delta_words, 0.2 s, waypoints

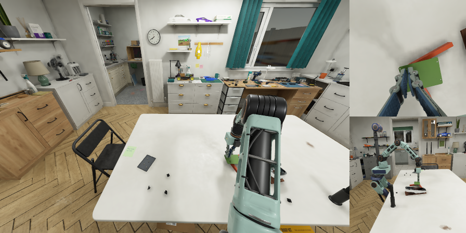R 374 665 538, 0 100 -1, 100 0 -1, 5. Base. Head 1 33. Camera 724, 0 54 84, 100 0 0

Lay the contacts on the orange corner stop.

R right 1 down 4 close 5 B500500500 E500500
